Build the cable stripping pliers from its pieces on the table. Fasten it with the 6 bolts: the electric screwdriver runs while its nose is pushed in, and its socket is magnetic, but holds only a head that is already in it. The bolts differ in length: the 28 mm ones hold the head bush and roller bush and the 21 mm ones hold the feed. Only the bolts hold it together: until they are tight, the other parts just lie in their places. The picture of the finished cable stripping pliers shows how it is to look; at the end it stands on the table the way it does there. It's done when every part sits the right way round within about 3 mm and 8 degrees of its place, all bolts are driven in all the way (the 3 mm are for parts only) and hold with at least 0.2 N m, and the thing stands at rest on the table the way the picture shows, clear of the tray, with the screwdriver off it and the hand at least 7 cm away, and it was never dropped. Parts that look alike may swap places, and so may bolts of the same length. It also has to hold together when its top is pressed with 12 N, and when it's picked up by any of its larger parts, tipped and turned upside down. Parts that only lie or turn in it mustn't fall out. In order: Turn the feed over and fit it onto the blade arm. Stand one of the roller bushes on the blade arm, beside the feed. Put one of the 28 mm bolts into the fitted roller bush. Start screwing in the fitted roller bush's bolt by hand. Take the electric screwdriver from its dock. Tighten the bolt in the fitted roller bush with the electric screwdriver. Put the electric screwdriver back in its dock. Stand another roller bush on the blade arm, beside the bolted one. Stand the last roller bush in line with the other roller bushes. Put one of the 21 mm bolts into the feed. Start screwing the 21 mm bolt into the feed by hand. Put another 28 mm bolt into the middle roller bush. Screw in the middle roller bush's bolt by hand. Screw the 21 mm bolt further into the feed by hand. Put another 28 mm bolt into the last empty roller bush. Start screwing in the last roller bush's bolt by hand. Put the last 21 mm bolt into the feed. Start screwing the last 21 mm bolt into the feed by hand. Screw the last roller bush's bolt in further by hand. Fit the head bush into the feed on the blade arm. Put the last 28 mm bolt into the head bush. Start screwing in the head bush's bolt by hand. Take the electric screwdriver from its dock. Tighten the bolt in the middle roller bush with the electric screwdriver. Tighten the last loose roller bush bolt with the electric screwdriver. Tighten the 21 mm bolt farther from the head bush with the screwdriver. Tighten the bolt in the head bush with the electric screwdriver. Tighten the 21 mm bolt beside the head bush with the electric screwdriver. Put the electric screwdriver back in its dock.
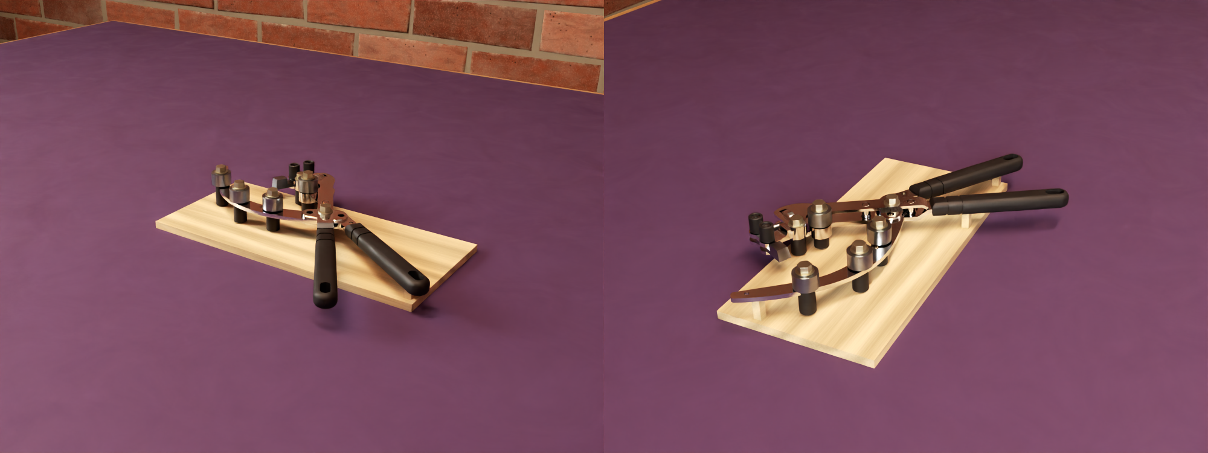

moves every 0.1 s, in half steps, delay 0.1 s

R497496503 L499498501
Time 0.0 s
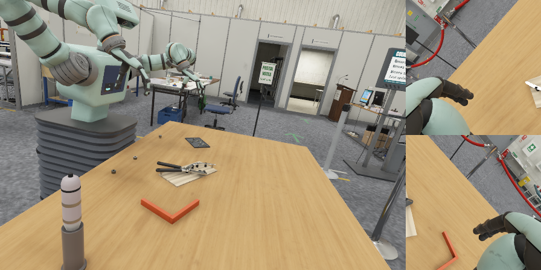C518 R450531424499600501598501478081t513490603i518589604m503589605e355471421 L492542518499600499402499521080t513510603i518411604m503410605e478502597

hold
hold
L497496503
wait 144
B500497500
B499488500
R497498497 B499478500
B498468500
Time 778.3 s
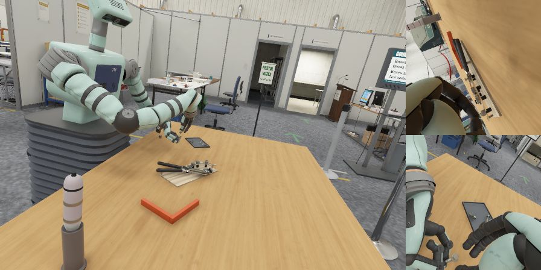C518 R488586513471596504537508592020t512523604i520556605m505555605e442560441 L485601516587547489513499599000t515466590i516455592m505462553e423589611

R492520500 L494496492498506493500
R493514499 L496498496
R494504500501500499500
hold
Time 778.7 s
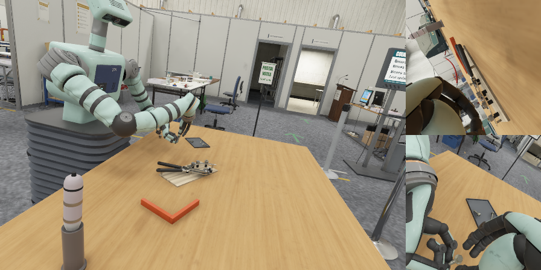C518 R487590513471596504537507592020t512523604i520556605m505555605e440564440 L484601514589543485517499599000t515466590i516455592m505462553e423589611

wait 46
R496498499
R496500499500500497500
R493502499500500492500
R489506500501502484500 Lt502490494
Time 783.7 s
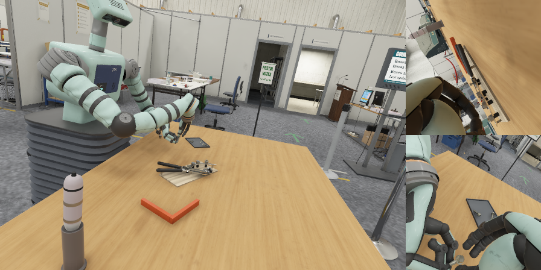C518 R486591513473596504538507592020t512523604i520556605m505555605e439565439 L484601514589543485517499599000t515466590i516455592m505462553e423589611

R489510500502502486500
R490512499501500493500
R493510499
hold
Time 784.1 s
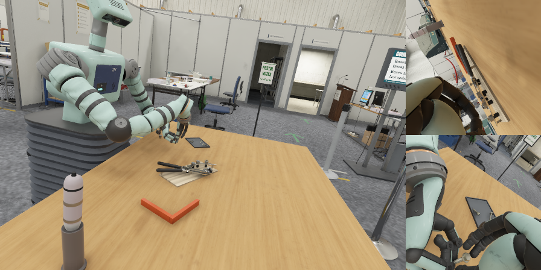C518 R485593513481598505539503592020t512523604i520556605m505555605e436568438 L484601514589543485517499599000t515466590i516455592m505462553e423589611

R497500500
hold
Rt500505500i500495500m500494500
hold
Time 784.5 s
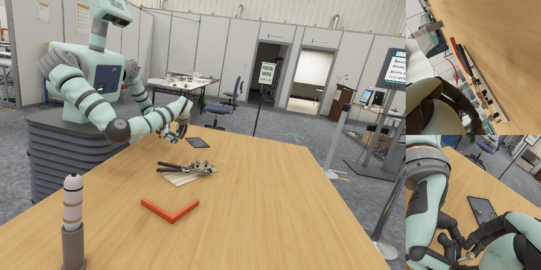C518 R485594513481598505539503592020t512523604i520556605m505555605e436569438 L484601514589543485517499599000t515466590i516455592m505462553e423589611

Ri500495500m500494500
Rt500504500i500495500m500495499
Rt500504500i500496500m500497500
Rm500498500
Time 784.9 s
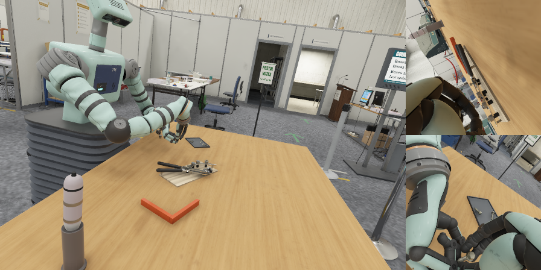C518 R485594513481598505539503592007t513529604i520549605m505548605e436569438 L484601514589543485517499599000t515466590i516455592m505462553e423589611

Rt500503499m500498499
Rt500503499i499498499m500498499
hold
Rm500498500
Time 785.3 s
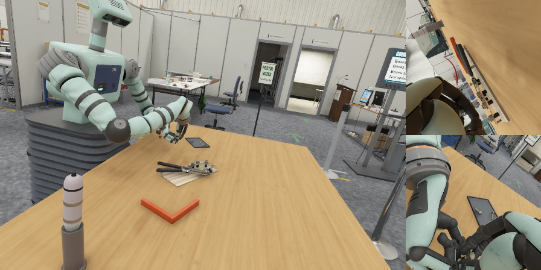C518 R485594514481598505539503592002t513532604i520547605m506546605e436569438 L484601514589543485517499599000t515466590i516455592m505462553e423589611

Ri500499500
hold
hold
Rm500498499 Lt502491495i502510493
Lt501496498i501504497
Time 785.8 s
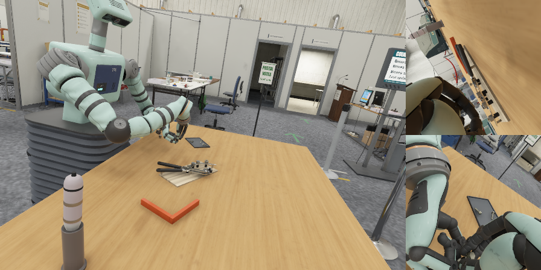C518 R485594514481598505539503592001t513532604i520547605m506545605e436569438 L484601514589543485517499599000t515466590i516455592m505462553e423589611

Lt500501500i501500500
Li500499500
Lt500502500i500498500
Lt500502500
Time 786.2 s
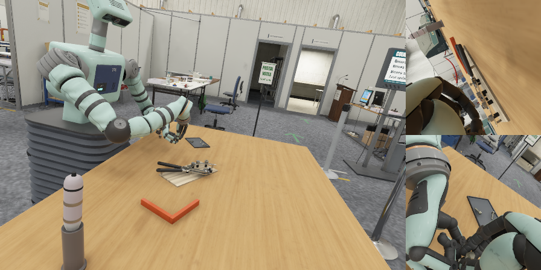C518 R485594514481598505539503592001t513532604i520546605m506544605e436569438 L484601514589543485517499599000t515467590i516454592m505462553e423589611

Lt500501500i500498500
Rt500502500
hold
hold
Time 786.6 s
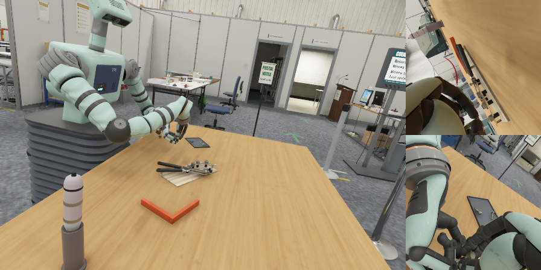C518 R485594514481598505539503592000t513532604i520546605m506544605e436569438 L484601514589543485517499599000t515469590i516452592m505462553e423589611

Rt500502499i500498500
hold
Lt500501500i500499500
Rt500501500 Lt500506500i499494500m500501503
